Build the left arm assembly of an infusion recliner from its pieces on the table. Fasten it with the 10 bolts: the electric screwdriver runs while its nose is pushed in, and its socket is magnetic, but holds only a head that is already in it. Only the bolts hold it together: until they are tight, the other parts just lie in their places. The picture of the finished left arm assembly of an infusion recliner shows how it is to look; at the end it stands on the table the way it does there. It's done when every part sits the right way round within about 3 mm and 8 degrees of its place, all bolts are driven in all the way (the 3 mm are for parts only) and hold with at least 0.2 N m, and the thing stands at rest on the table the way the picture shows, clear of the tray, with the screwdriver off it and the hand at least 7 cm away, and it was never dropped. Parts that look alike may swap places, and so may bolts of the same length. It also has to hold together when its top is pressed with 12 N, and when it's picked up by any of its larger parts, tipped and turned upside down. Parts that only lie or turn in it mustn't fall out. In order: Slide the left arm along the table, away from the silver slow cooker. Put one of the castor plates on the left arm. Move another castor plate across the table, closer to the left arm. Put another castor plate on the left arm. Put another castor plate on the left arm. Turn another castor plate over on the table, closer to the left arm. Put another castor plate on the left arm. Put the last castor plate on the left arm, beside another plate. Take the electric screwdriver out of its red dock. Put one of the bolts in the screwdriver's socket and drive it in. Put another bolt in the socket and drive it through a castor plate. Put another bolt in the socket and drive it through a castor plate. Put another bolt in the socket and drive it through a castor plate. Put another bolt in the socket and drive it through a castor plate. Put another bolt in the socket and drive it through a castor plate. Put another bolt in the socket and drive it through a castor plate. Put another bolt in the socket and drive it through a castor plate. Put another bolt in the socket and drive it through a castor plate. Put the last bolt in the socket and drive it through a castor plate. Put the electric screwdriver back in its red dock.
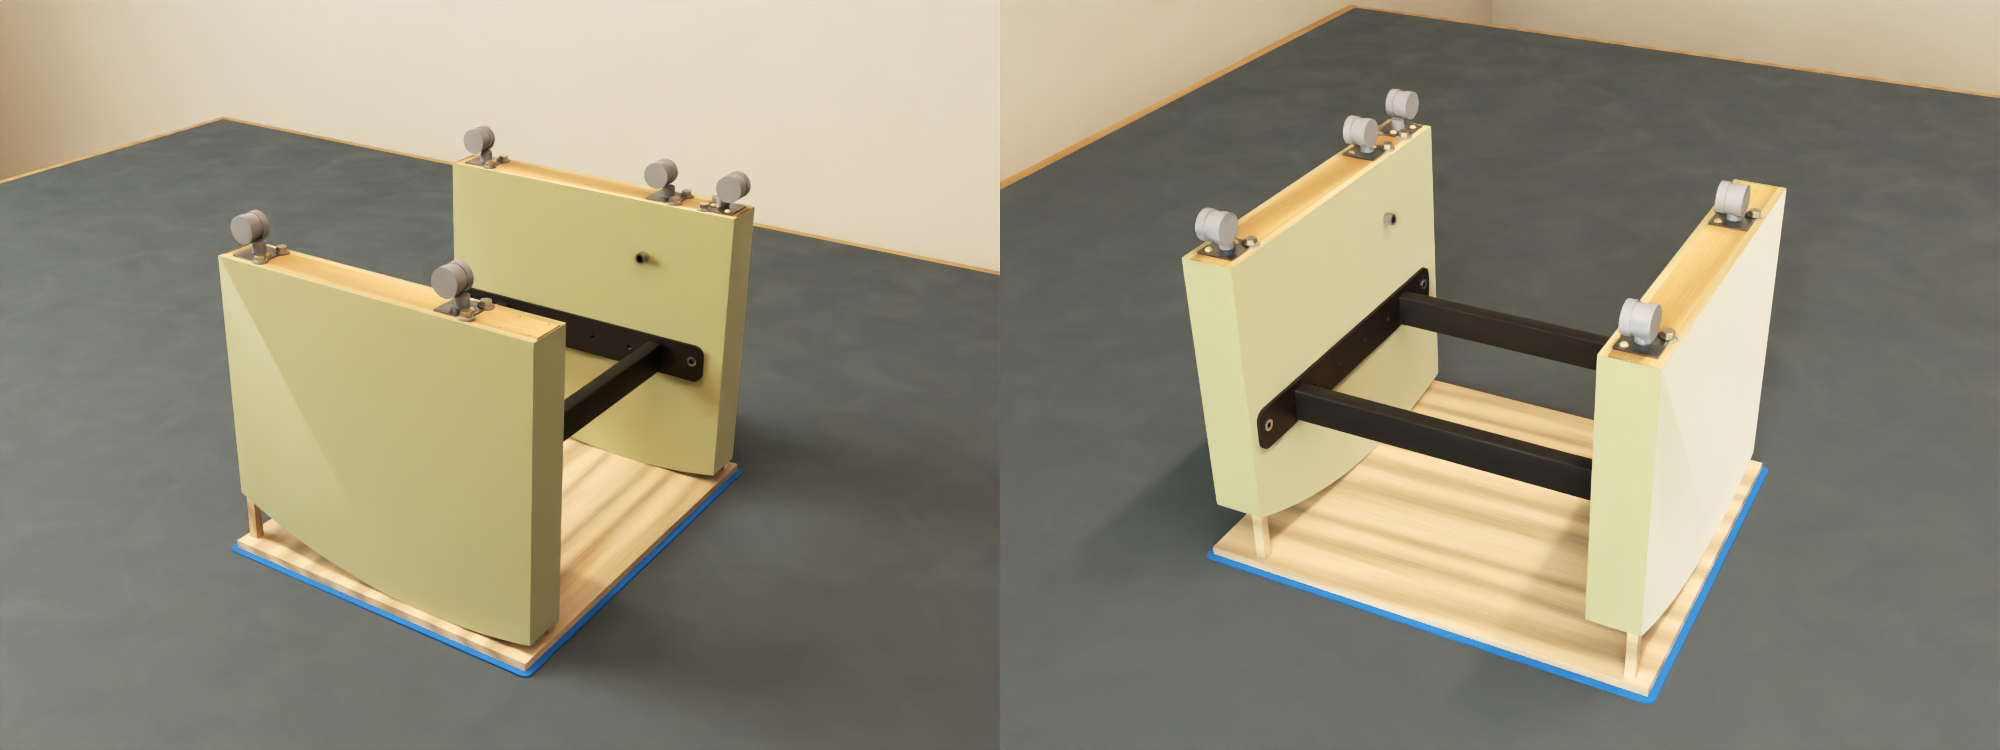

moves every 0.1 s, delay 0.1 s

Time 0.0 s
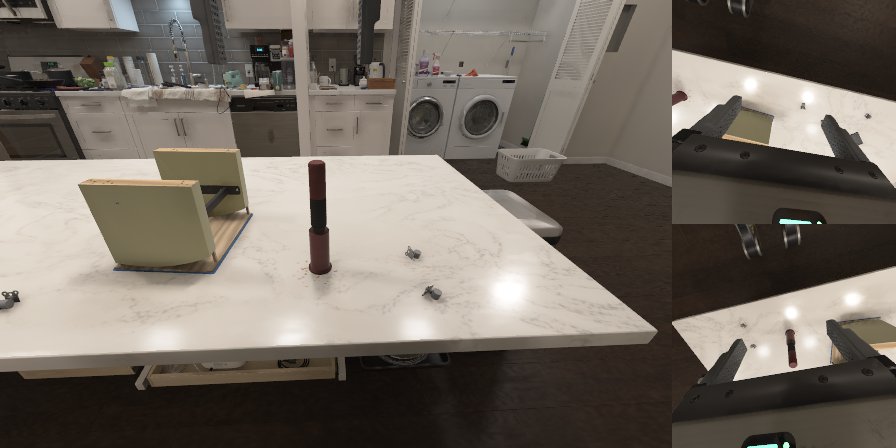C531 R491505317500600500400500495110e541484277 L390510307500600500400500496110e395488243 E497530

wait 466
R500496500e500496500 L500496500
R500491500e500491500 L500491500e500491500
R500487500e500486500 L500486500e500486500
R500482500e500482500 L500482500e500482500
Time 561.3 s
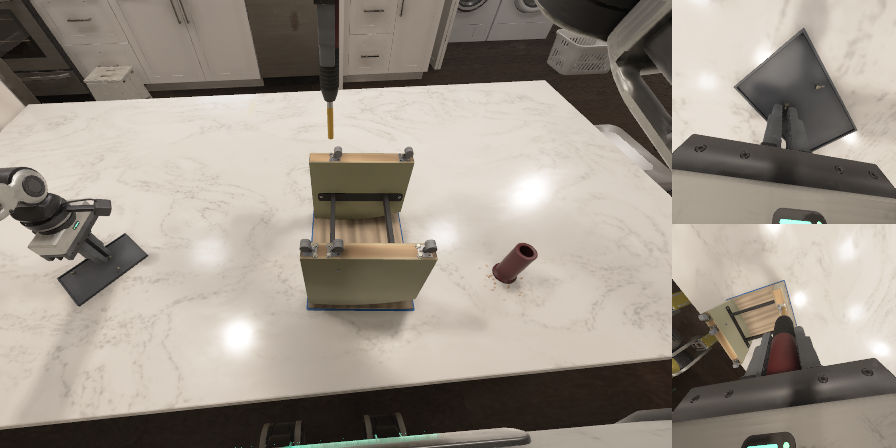C554 R497550358500600500507500600030e544511306 L373639326501600500505500400007e382557260 E496553

hold
hold
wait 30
L500502500500500500493
hold
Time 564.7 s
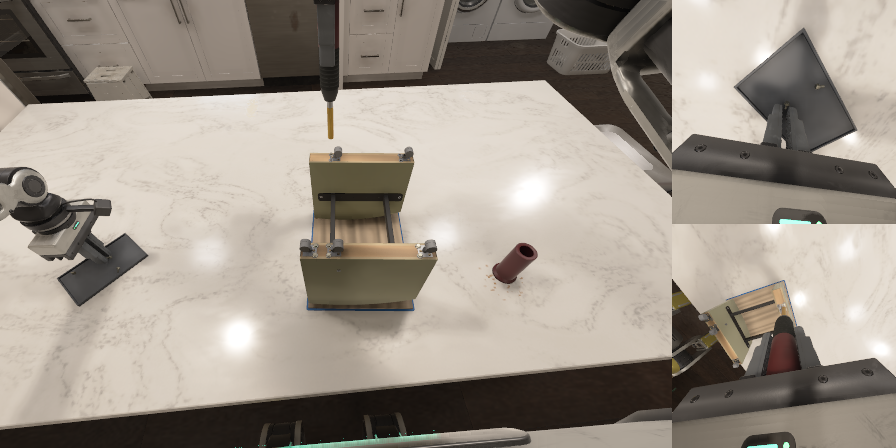C554 R497550358500600500507500600030e544511306 L373639326501600500505500400006e382557260 E496553

hold
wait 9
R499499499 L500501499
R496500495 L500498499
R493502487 L503493499500500498500
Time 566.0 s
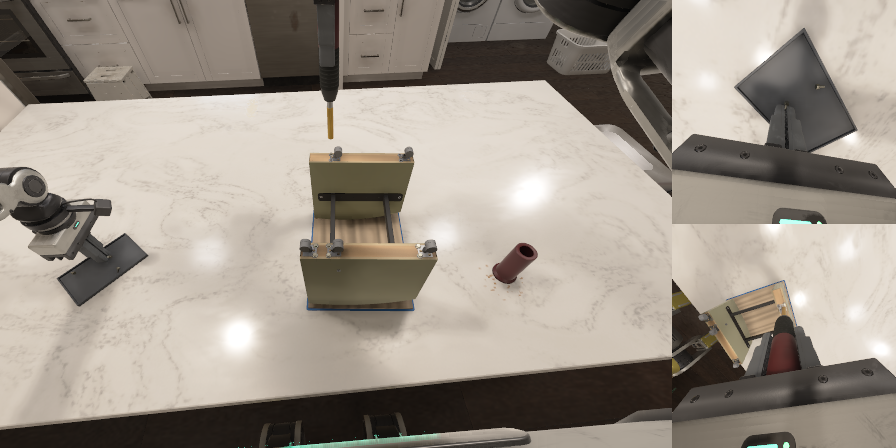C554 R497550358500600500507500600030e545511306 L373639326501600500505500400001e382556260 E496553

R488505478 L509488498500501496500
R483509471 L519487495499502492500
R480513467 L531488491497502486500e496494495
R479516464 L541491488496503481500
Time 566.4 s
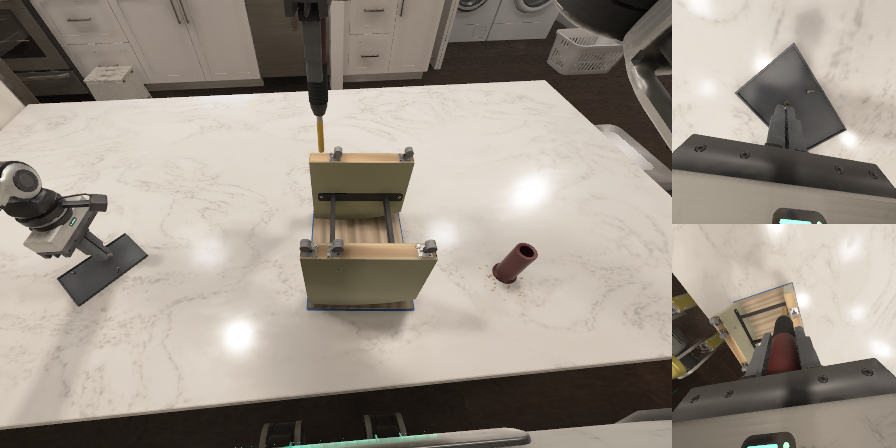C554 R492553349500600500507500600030e549512306 L377635325507600499504499400001e381555258 E496553

R479517464 L548492487497504478500
R478517464 L551493485497504476500
R478516463e494502500 L552493485497504475500
R478517463 L552492486497504475500
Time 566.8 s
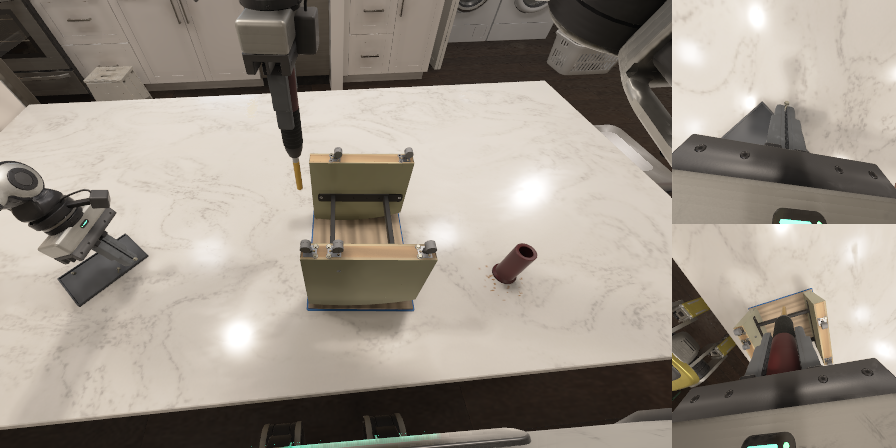C554 R483561333500600500507500600030e549514307 L397632319538592493497494400001e380556255 E496553

R479517463 L552492486497503476500
R479518463 L551492486498503476500
R479517464 L550492486498503476500
R480516465 L550491486498503476500e506514498
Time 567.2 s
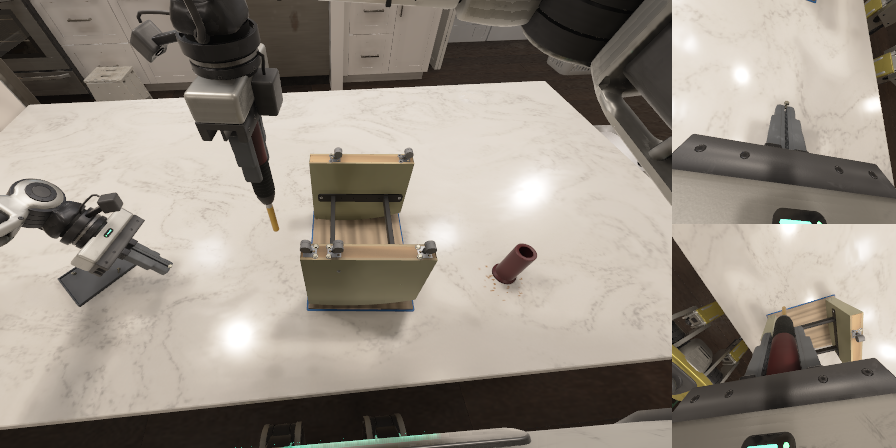C554 R473569316500600500507500600030e544516307 L420628313568572487489493401001e381561253 E496553

R482514470 L550491486499502476500
R486511476 L549490486499502476500
R491508485 L547490487499501476500
R495505492 L544490488499501479500
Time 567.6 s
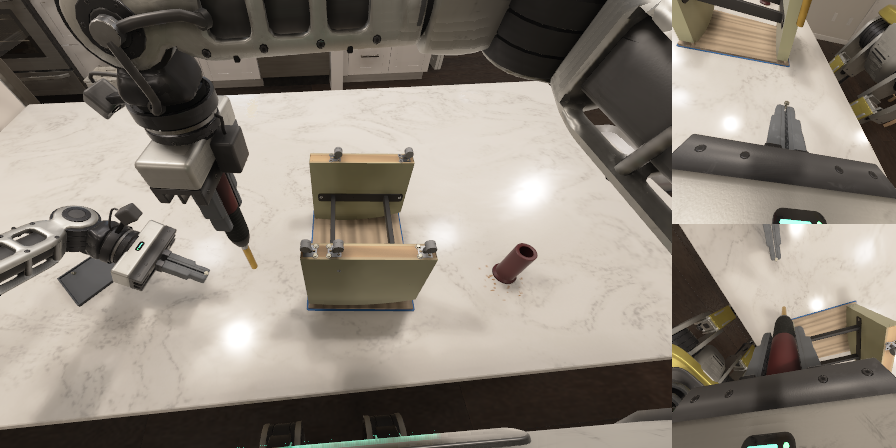C554 R465576303500600500507500600030e537518306 L442624307589543483483496402001e384568252 E496553

R498502497 L538490490499501484500
L530490492500501489500
R500500500 L521492494500500494500
L514494497e500499501
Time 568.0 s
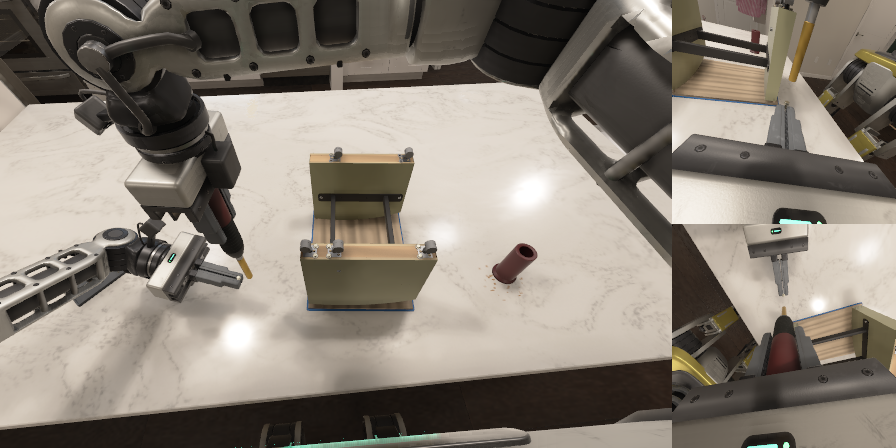C554 R464577301500600500507500600030e536519306 L459619302596519481481500402001e389575251 E496553

L508497499
L503498499500500500500
L501499499
hold
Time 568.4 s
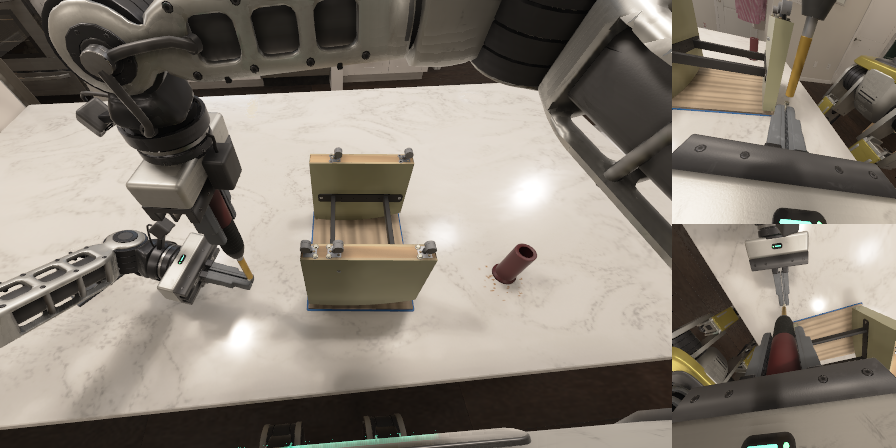C554 R464578301500600500507500600030e536519306 L464618301597517482481500402001e389575251 E496553

hold
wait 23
L501498499
L501496499
L501495500
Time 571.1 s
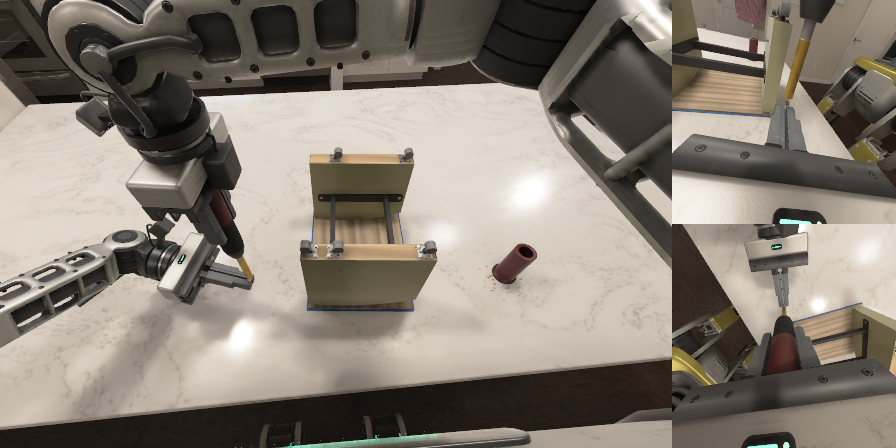C554 R464578301500600500507500600030e536519306 L464617301597517481481500402001e389575251 E496553

L500496500
L501497500
R500499500500499500500
R500499500500493500500 L502498500
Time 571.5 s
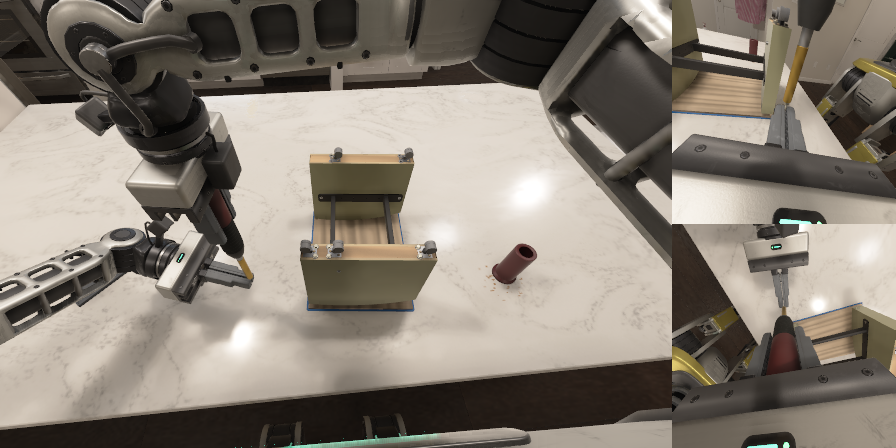C554 R464578301500600500507500600030e536519306 L464616301597517482481500402001e388575250 E496553

R500500500500485500500
R500500500500481500500
R500500500500481500500
R500500500500481500500
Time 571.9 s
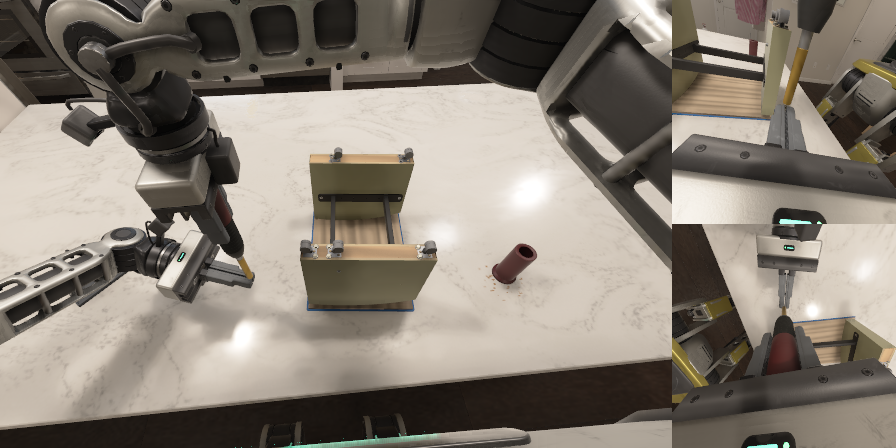C554 R464578301500600500484500599030e536520306 L464615301597517482481500402001e388575251 E496553

R500499500500481500500
R500499500500481501500
R500499500500481501500
R500499500500481500500
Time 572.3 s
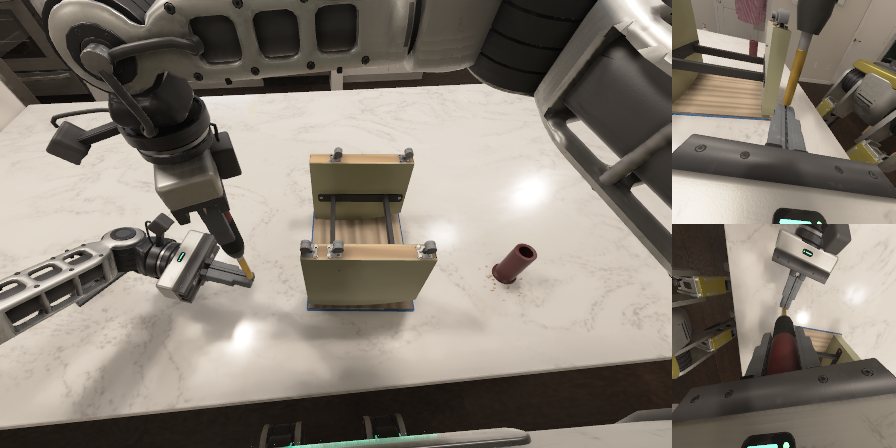C554 R464578301500600500456500590030e536521306 L464615301597517482481500402001e388575251 E496553

R500499499501481500500
R500499499501481500500 L500500500500500501500
R500499500500481500500
R500499501500481500500 L500500500501500501500
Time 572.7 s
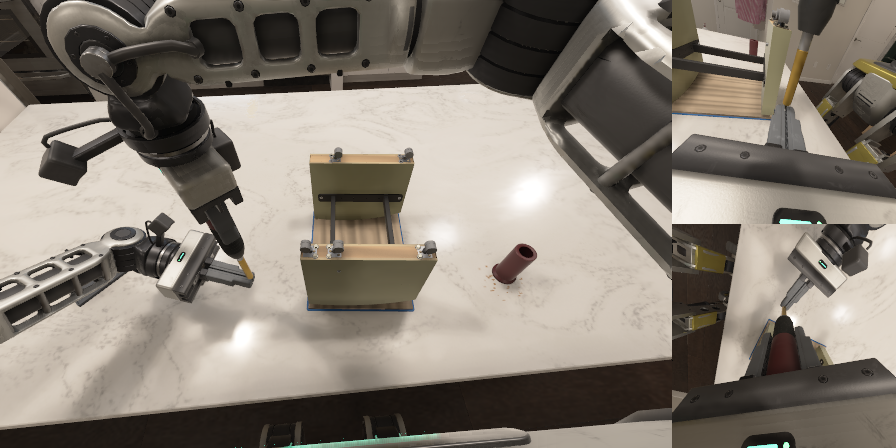C554 R464578301500600500432500573030e536521306 L464615301597517482481500402001e388574251 E496553

R500499500500481500500 L499500500
R500499500500481500500 L499500499500500501500
R500499500500482500500
R500499500500496500500 L500500500500501501500
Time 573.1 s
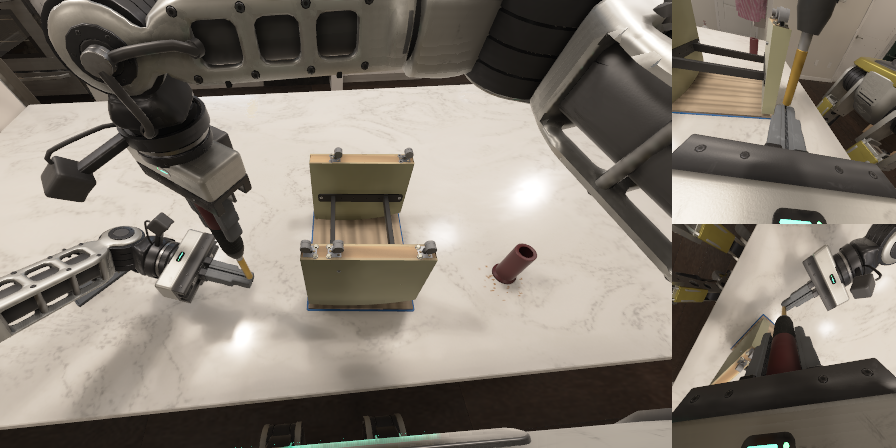C554 R464578301500600500414500550030e536522306 L464615301597519482482500402001e388574250 E496553

R500499500501511500500
R500499500501518500500 L500500500500500501500
R500499500500520500500
R500499501500520500500 L500500500501500501500
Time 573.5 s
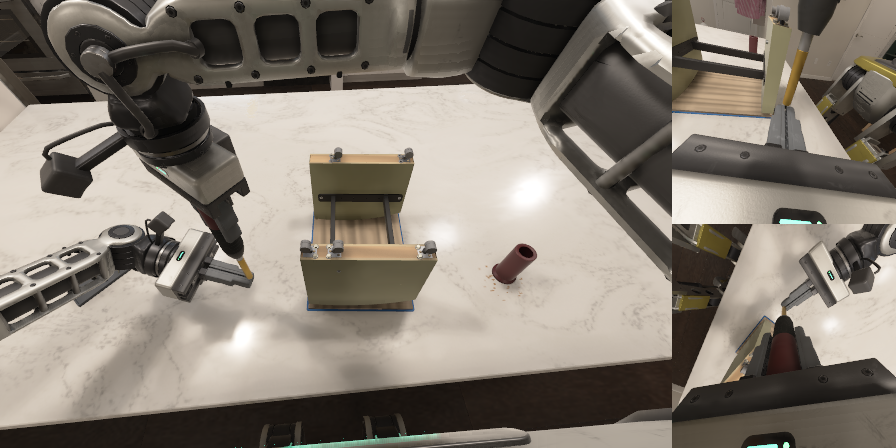C554 R464578301500600500422500563030e536522306 L464615301596520481481500402001e387574251 E496553

R500499501501519500500
R500499501501519500500 L500500500500500501500
R500499500501519500500 L500500500500500501500
R500499500501519500500 L500499500500500501500
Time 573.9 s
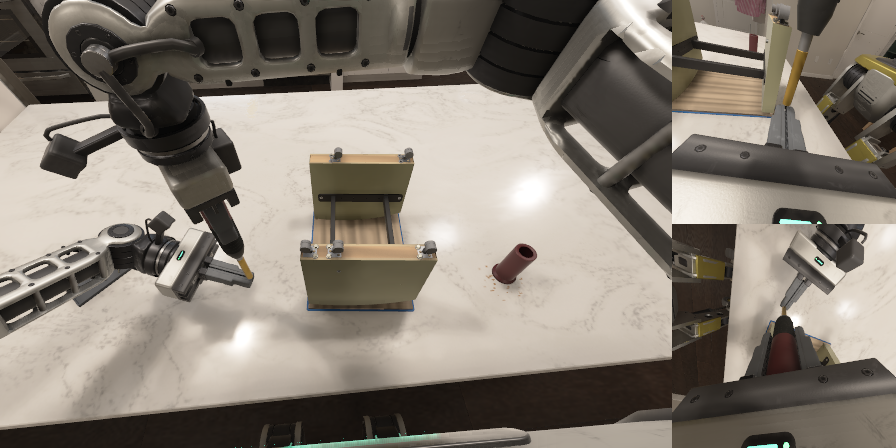C554 R464578301500600500445500583030e536522306 L464616301596521481481500402001e387573251 E496553

R500499500500519500500 L499499499500500501500
R500499501500519500500 L500499499500500501500
R501499501501519500500 L500500500500500501500
R501499500501519500500
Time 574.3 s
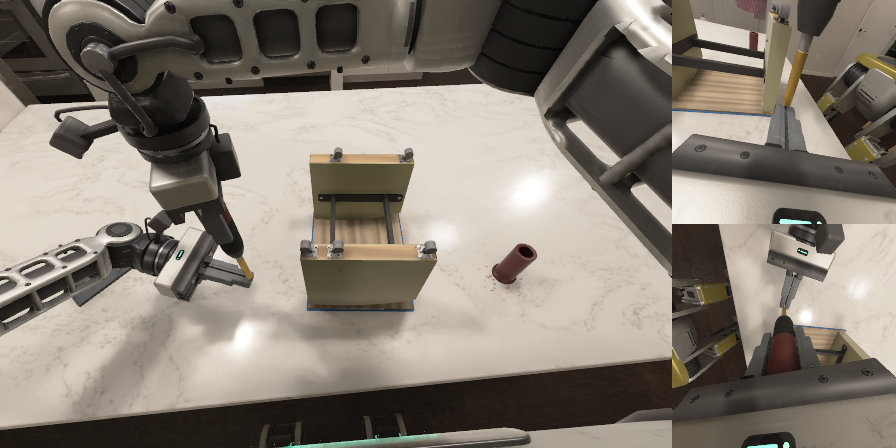C554 R464578301500600500471500596030e536521306 L464615301596523482481500402001e387573250 E496553

R500500500501519500500
R500500500500519499500 L500500500500500501500
R500499500500518499500
R500499500501512500500
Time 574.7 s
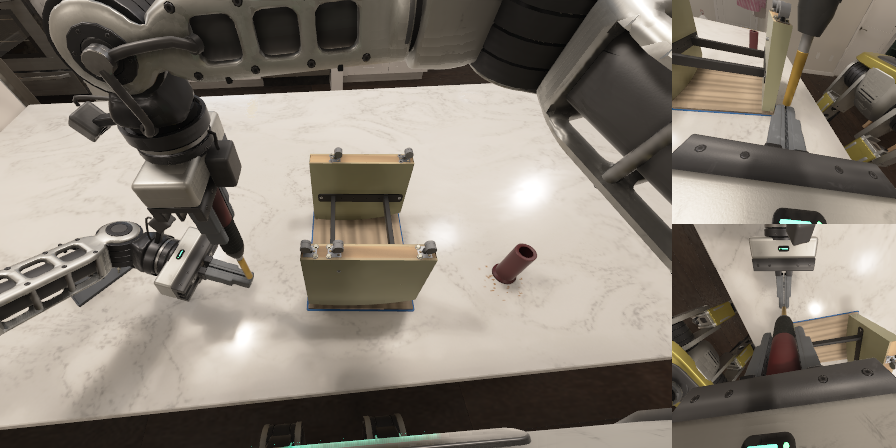C554 R464578301500600500500500600030e536520306 L464615301595524481481500402001e387572250 E496553

L499500500
hold
hold
hold
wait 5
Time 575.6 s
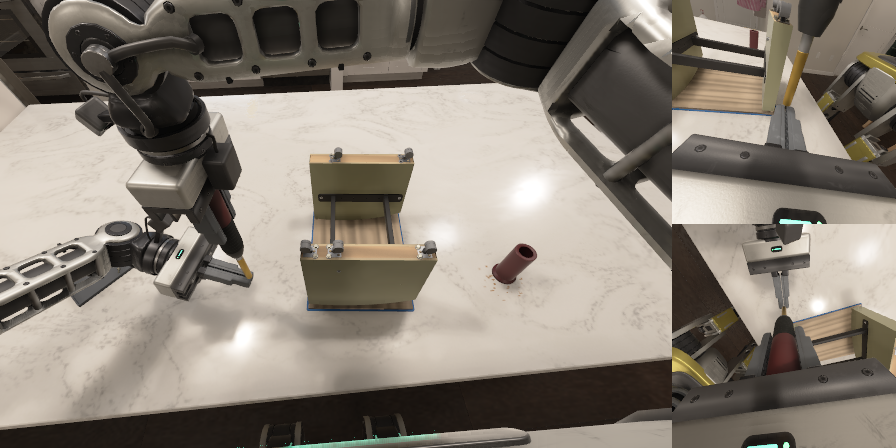C554 R464578301500600500507500600030e536520306 L464615301595524482481500402001e386572250 E496553

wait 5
L500500499501500500514
L500500499501500500510
L500500500500500500500
hold
R500499500499500500500
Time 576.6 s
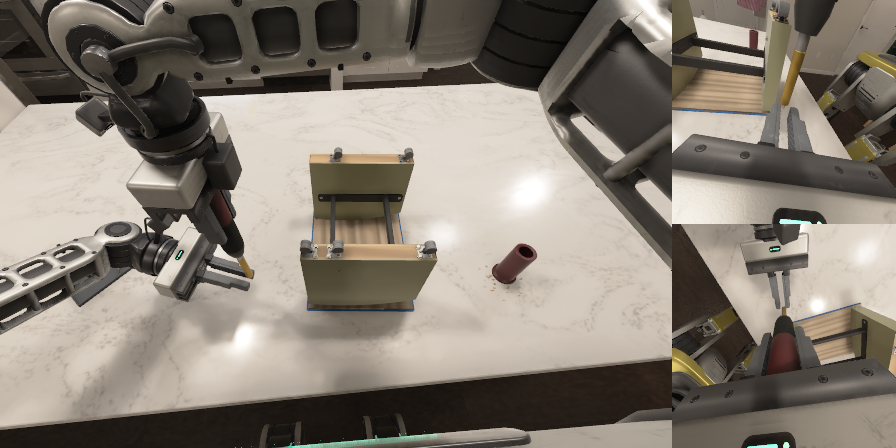C554 R464578301500600501507499600030e536520306 L464615301595524482481500402011e386572250 E496553

L497499500
L493498501
R503497503 L484499503500500502500
R506494509 L475500504501500505500
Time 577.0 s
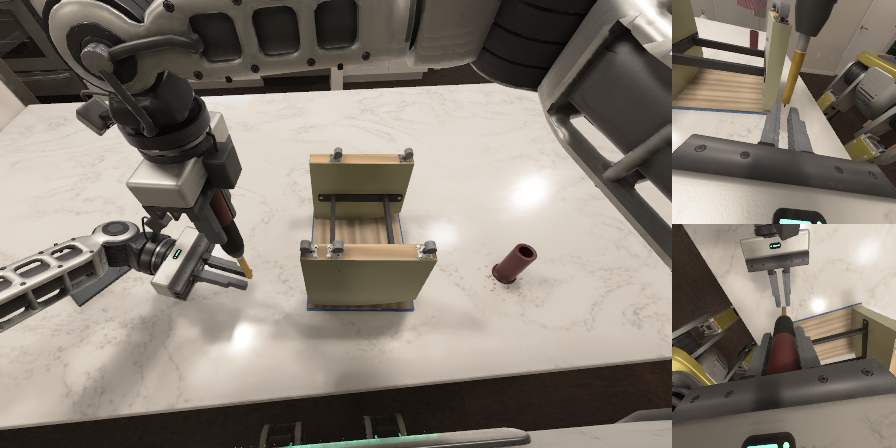C554 R464578301500600500507500600030e536520306 L462615301595524482481500402011e386572250 E496553

R511489518 L465503506502500510500
R516485527 L457506507503500515500
R520482532 L452509507504500518500
R522480534 L449510507504501519503
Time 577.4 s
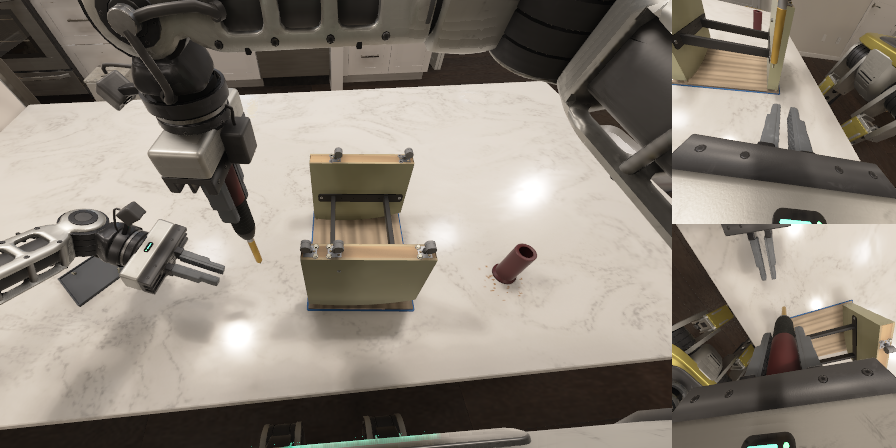C554 R469574309500600500507500600030e541518307 L448616304591539483481500402011e382566249 E496553

R522479536 L448511508504501520500
R522480536 L448511508504500520496
R522480536 L448510508504500520500e493484500
R522480536 L447509508504501520500
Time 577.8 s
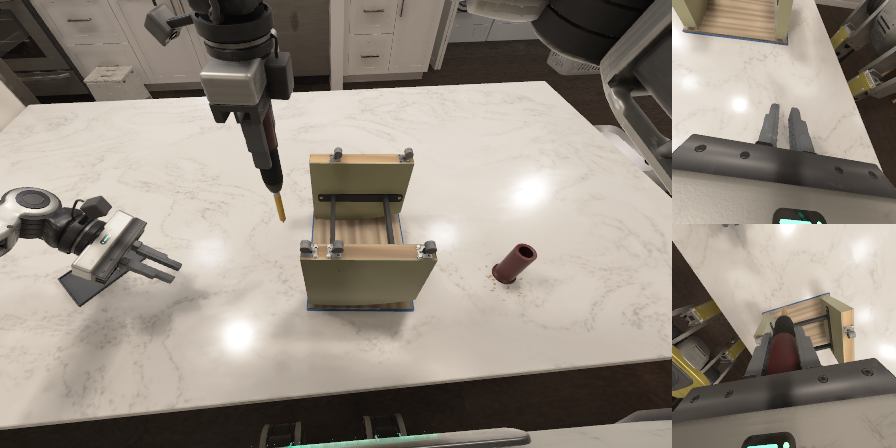C554 R478565324500600500507500600030e548516307 L425621307575565486481501402011e378559248 E496553

R522480536 L446510508504500520500
R522479535 L446510508504500520500
R522480534 L446509508505501520500
R522482533 L446509508504501520500
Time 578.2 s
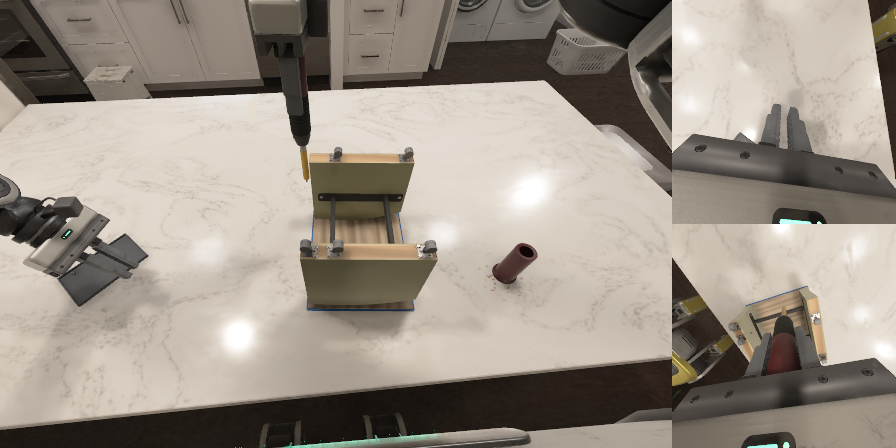C554 R488556340500600499507501600030e551513307 L401625311552585490480501402010e376554248 E496553

R518490527 L446509509504500520500
R512499520 L447508509504500520500
R506508511 L448508508504500520500
R503512505 L451509508504501518500e502498506
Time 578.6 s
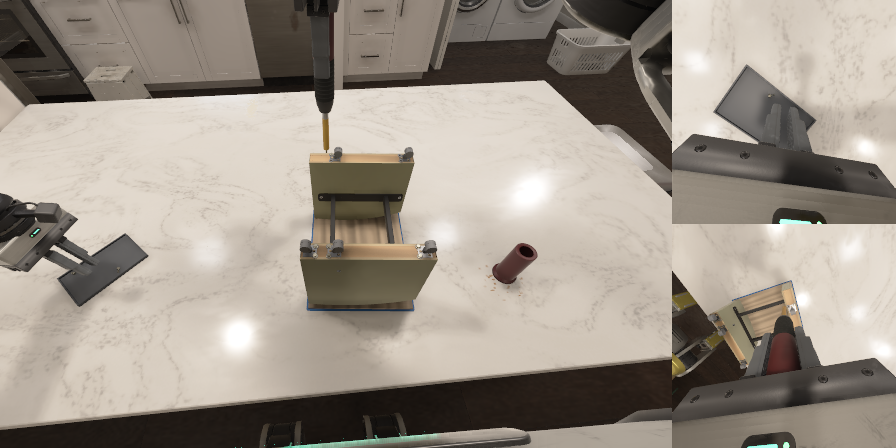C554 R496552353500600499507501600030e549512306 L377629314524597496480501402010e376552250 E496553

R501510501 L461510507503501514500
R500506500 L473512504502500511500
R500503500 L487512502502500506500
L496509501501500502500
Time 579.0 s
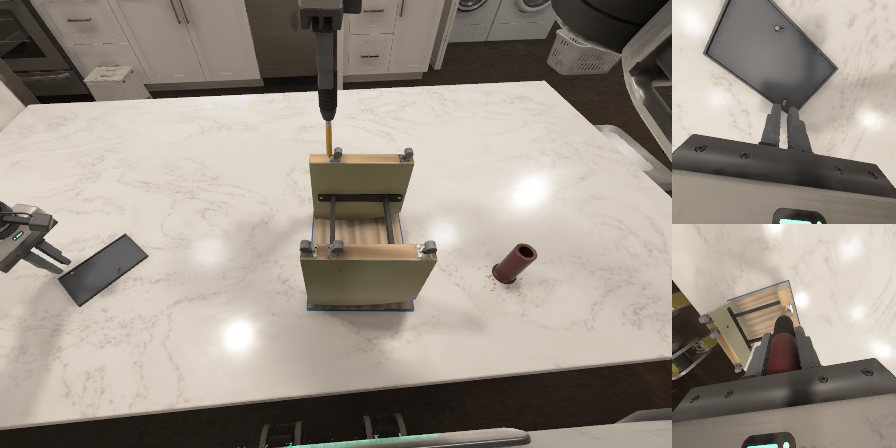C554 R497557354500600500507500600030e550514307 L359634317502600499479500402010e378553252 E496553

R500499499 L500505501
hold
hold
L500500499
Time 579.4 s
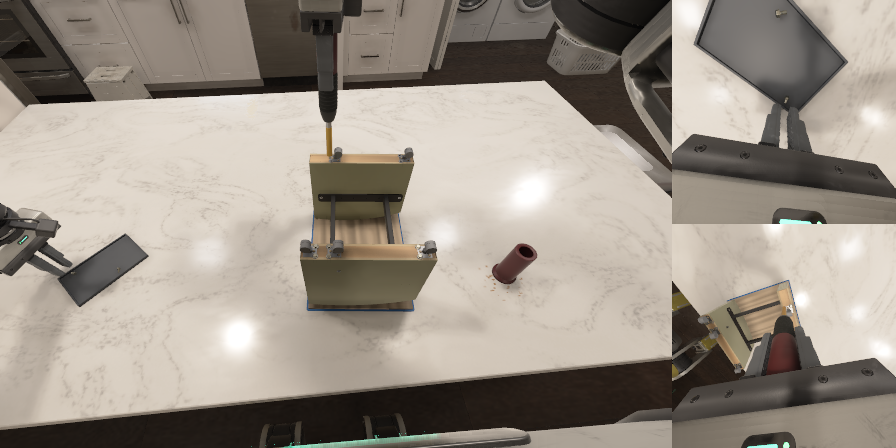C554 R497557354500600500507500600030e550514307 L358636317501600500479500402010e378554253 E496553

hold
L500500500
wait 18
R500500500 L502500499
R501500500 L506501498500501500500
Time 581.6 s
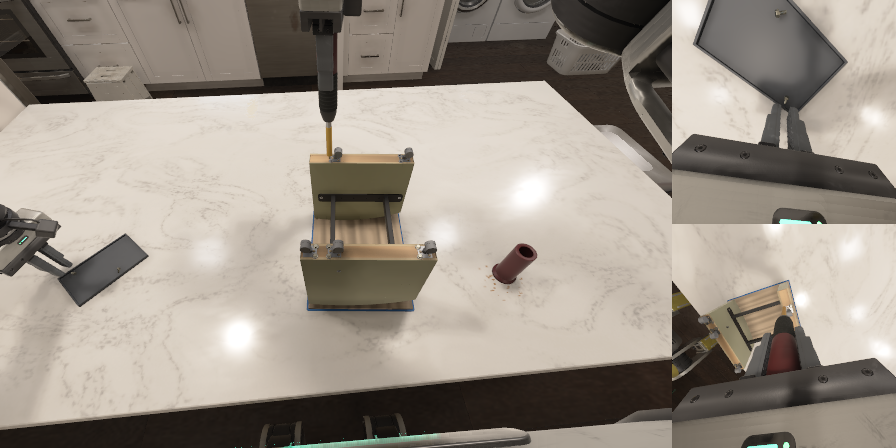C554 R497557354500600500507500600030e550514307 L358636317501600500479500402010e378554253 E496553

R502501500 L510502498
R502502500 L512503497500502500500
R501503500 L510504497
R501503500 L506505499
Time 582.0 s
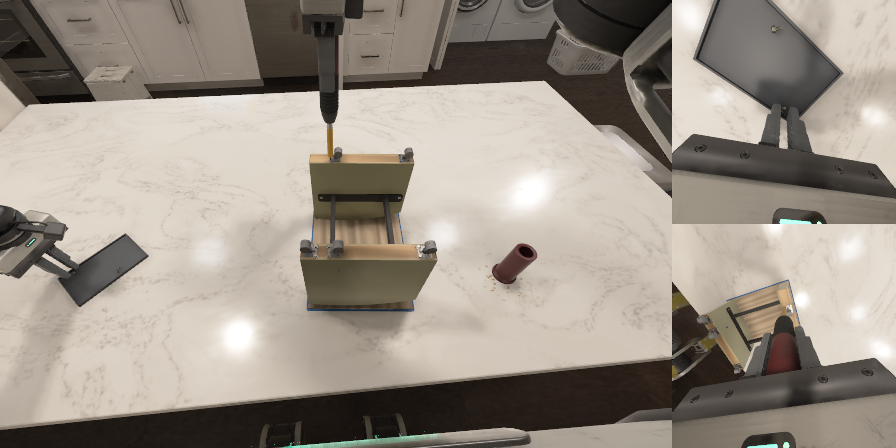C554 R497558354500600500507500600030e551515307 L362637316501600500477500403010e378554251 E496553

R500502500 L503505500
R500502500 L501505500
R500502500 L500504500
R500502500
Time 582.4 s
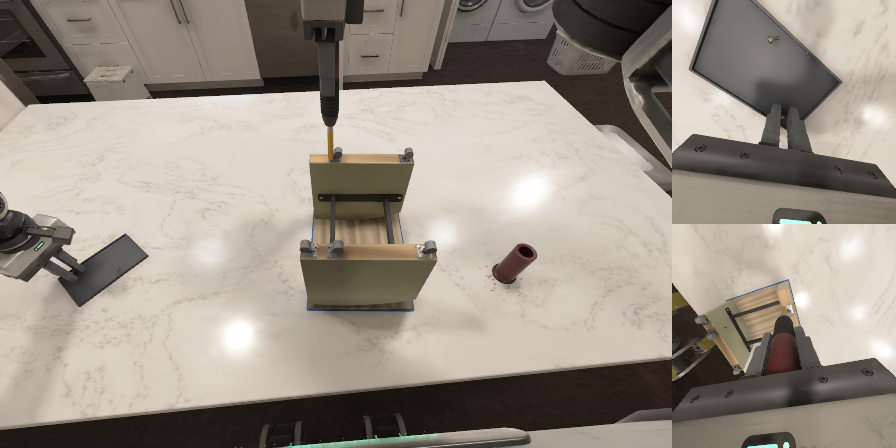C554 R497559354500600500507500600030e551515307 L364639316501600500477500403010e378555251 E496553

hold
R500501500 L499500500500500500497
hold
hold
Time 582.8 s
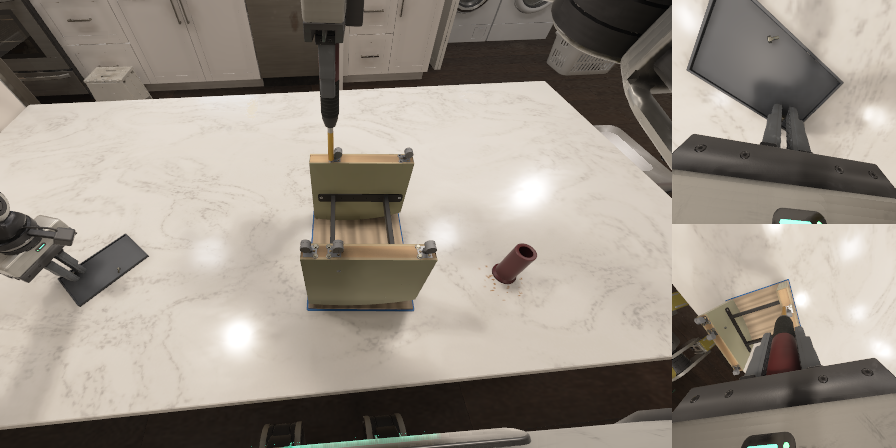C554 R497560354500600500507500600030e552516308 L364640316501600500477500403006e378555252 E496553

hold
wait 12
R500502500 L500497500
R500504500 L501495500
L504495498
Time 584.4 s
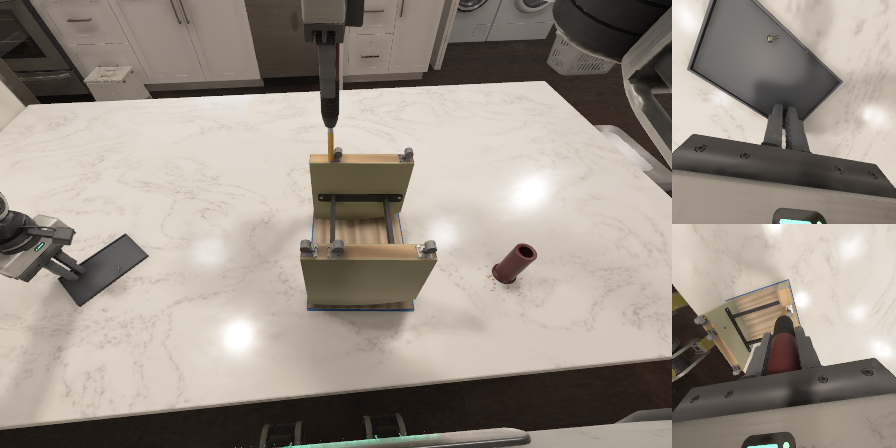C554 R498560354500600500507500600030e552516308 L364639316501600500477500403006e378555252 E496553

L507497496500499500500
R500504500 L509499494500498500500
L509501495500498500500
R500504501 L506504497
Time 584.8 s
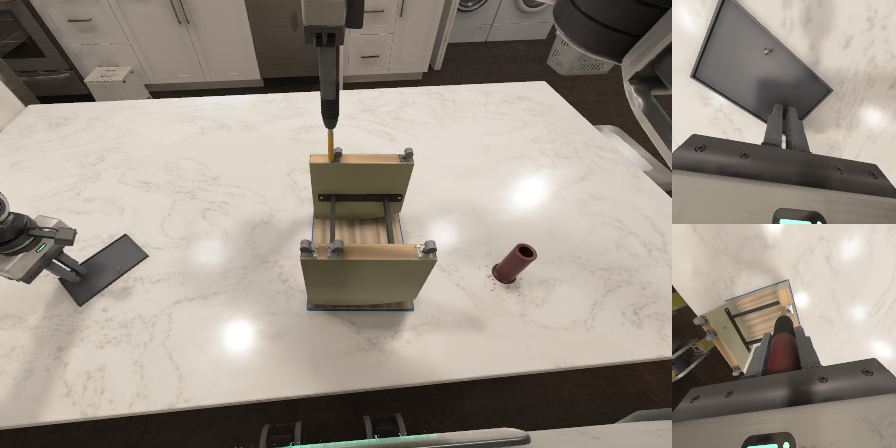C554 R498560354500600500507500600030e552516308 L367638314501600500478501402006e377554249 E496553

L503506498
L501505499
R500504500
hold
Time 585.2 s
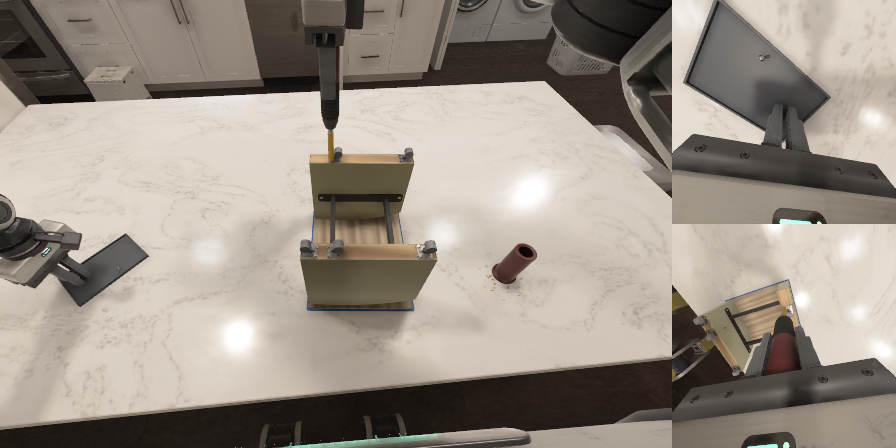C554 R498560354500600500507500600030e552516308 L368640313501600500479500402006e377554248 E496553

L500500501500500500504
R500505501
hold
hold
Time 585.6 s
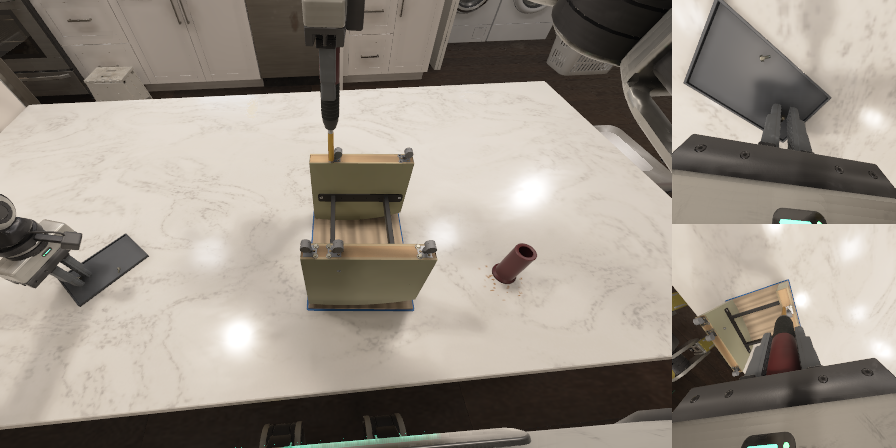C554 R498561354500600500507500600030e552516308 L368640313501600500479500402010e377554249 E496553

R500505500
L500499500
L500498500
R499505501 L499496501
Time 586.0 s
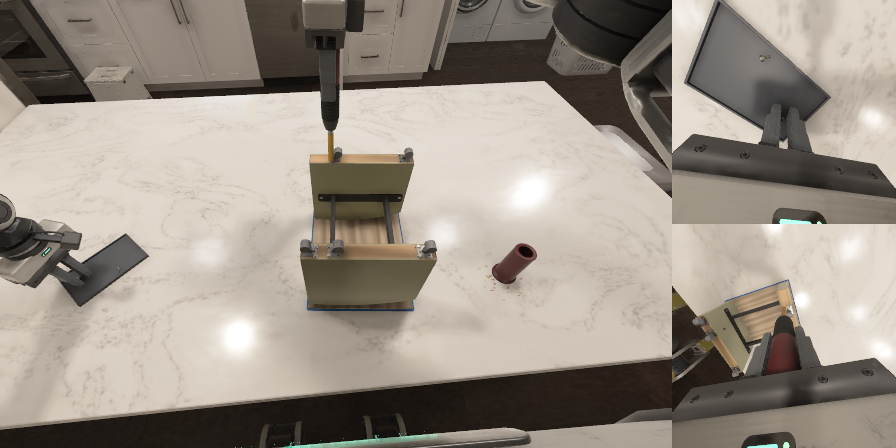C554 R498561354500600500507500600030e552516308 L368639313501600500479500402010e376554248 E496553

L497495501
R500505500 L495495501
R500505500 L493496501
L492497502
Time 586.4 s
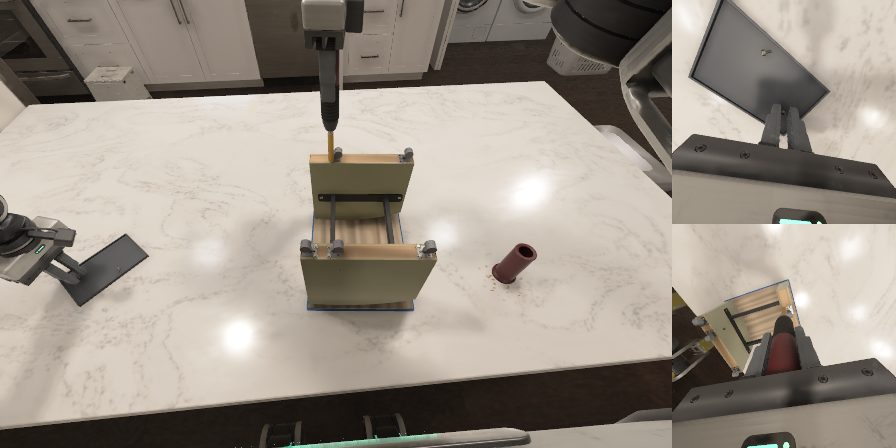C554 R498561354500600500507500600030e552516308 L366637314501600500479501402010e376553248 E496553

L492498502500500500503
L495499502
L497500501500500500495
hold
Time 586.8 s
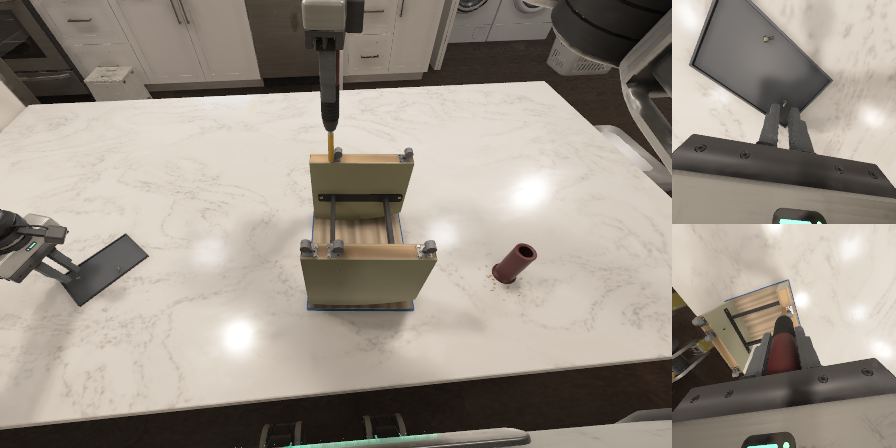C554 R498561354500600500507500600030e552516308 L363636314501600501479501402013e376553249 E496553

hold
hold
hold
hold
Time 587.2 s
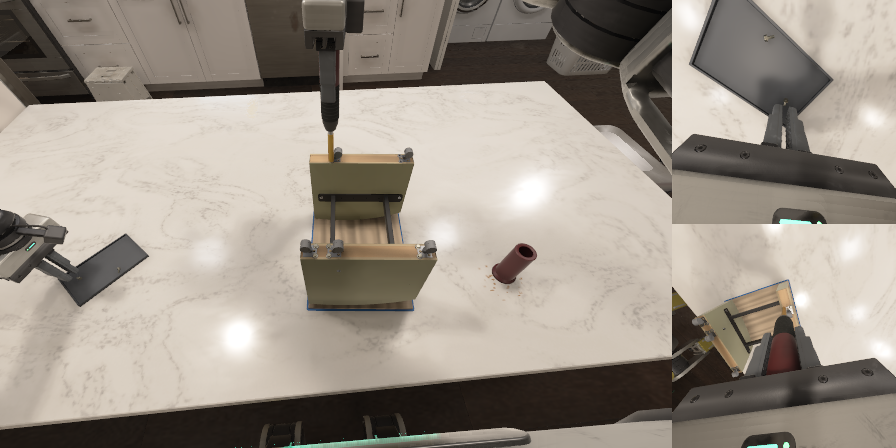C554 R498561354500600500507500600030e552516308 L363636314501600501479501402007e376553249 E496553

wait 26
R500501501 L499501501
R499495500 L499503501
R499488500 L499505501
R500479500 L499505500
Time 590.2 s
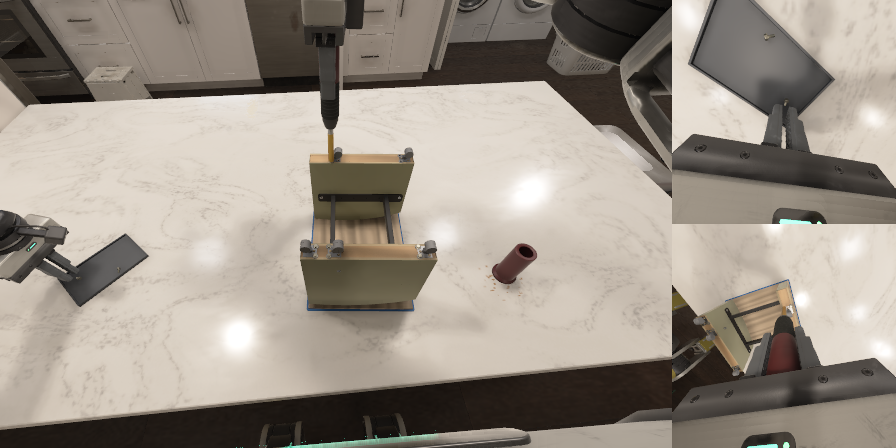C554 R497560354500600500507500600030e552516307 L363637314501600500479501402007e377553249 E496553

R500474499 L499504499
R500480499 L500504499
R500489500 L500504500
R499495500 L500503500
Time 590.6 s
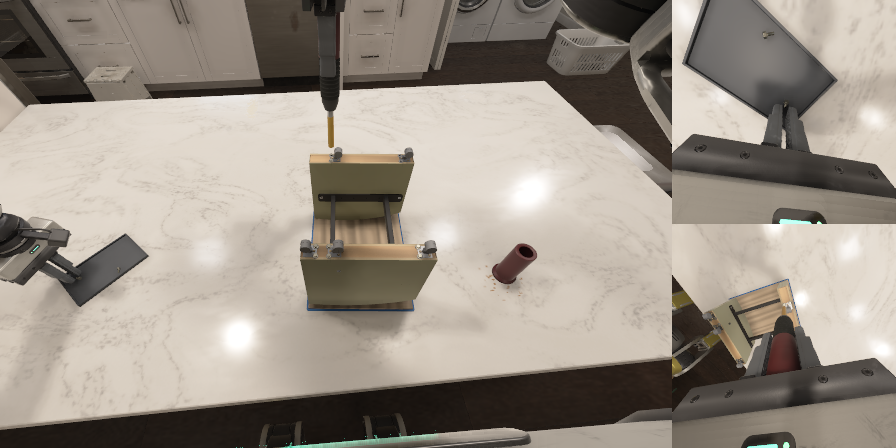C554 R498551354500600500507500600030e550512306 L363639314501600501479501402007e377554250 E496553

L500502500
L500502500
L500502500
hold
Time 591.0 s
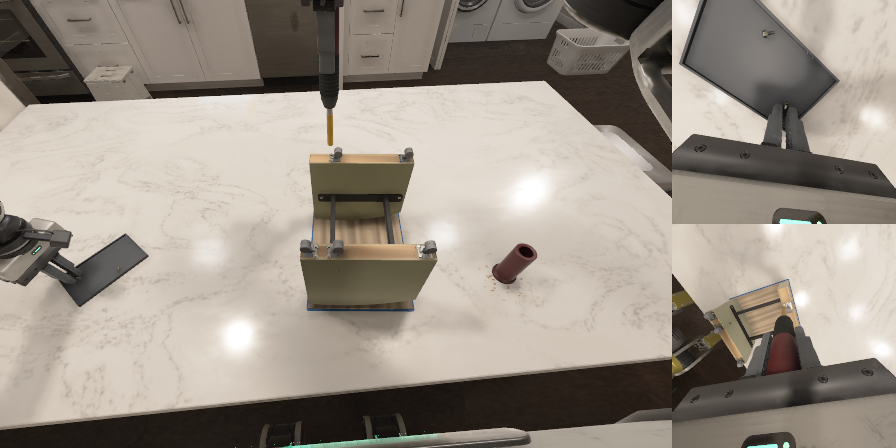C554 R497551354500600500507500600030e549511306 L363640314501600501479501402007e377555250 E496553

L500502500
hold
hold
hold
hold
hold
hold
R500499500
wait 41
L501502500
hold
L501501499
hold
hold
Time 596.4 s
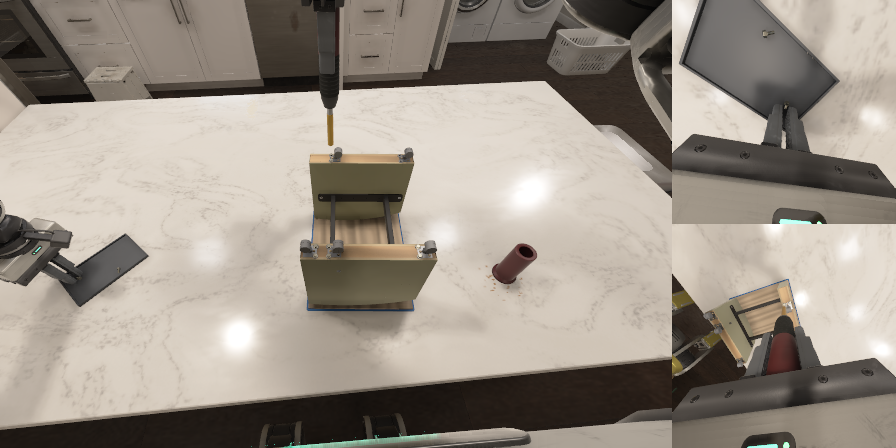C554 R497551354500600500507500600030e550511306 L363640314500600501479501402007e377555250 E496553

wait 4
L501501500500500500493
hold
hold
hold
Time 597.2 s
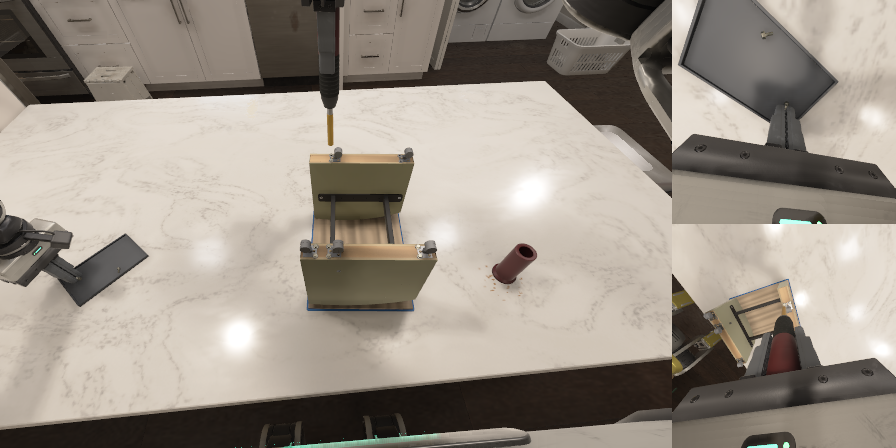C554 R497551354500600500507500600030e549511306 L363640314500600500479500402001e377555250 E496553

hold
hold
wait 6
R498500498 L500500500
R495503493 L501496500
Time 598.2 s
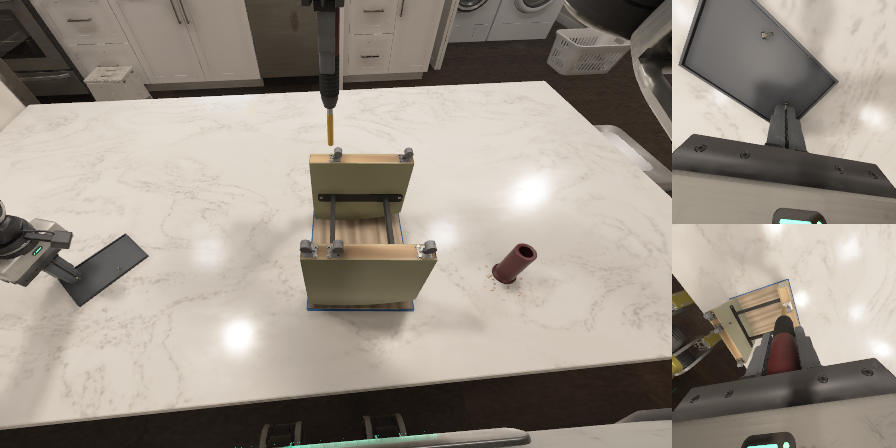C554 R497551354500600500507500600030e550511306 L363640314500600500479500402001e377555250 E496553

R491506486 L505492500500500498500
R485510476 L511487499499500495500
R480514469 L522487497498499491500
R478517465e502502501 L537489495497499485500e498495498
